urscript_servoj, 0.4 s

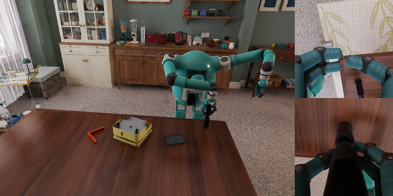R joints 91 18 -77 88 -94 86 -9, 377 81 125, -6 -1 -100, 12 -99 0, 22, tips 0 -20 145, 12 21 147, -12 16 146. L joints 72 111 -62 118 -72 83 16, 331 439 271, 0 0 -100, 98 -18 0, 6, tips 0 12 129, 12 -11 131, -12 -11 131. Torso joints 481. Base. Camera 1708 -275 922, -89 -8 -46, -9 100 1
servoj([1.5846, 0.3202, -1.3488, 1.5378, -1.6394, 1.4981, -0.1641]) # right
rq_move(211) # right
set_thumb([0.000, -0.020, 0.145]) # right
set_index([0.012, 0.021, 0.147]) # right
set_middle([-0.012, 0.016, 0.146]) # right
servoj([1.2519, 1.9424, -1.0745, 2.0565, -1.2574, 1.4552, 0.2748]) # left
rq_move(244) # left
set_thumb([0.000, 0.012, 0.129]) # left
set_index([0.012, -0.011, 0.131]) # left
set_middle([-0.012, -0.011, 0.131]) # left
set_torso([0.481])
set_base([0.000, 0.000, 0.0000])

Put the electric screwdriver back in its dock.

servoj([1.5697, 0.3144, -1.3621, 1.5318, -1.6557, 1.4825, -0.1656]) # right
rq_move(241) # right
set_thumb([0.000, 0.010, 0.130]) # right
set_index([0.012, -0.008, 0.133]) # right
set_middle([-0.012, -0.002, 0.139]) # right
set_thumb([0.000, 0.011, 0.130]) # left
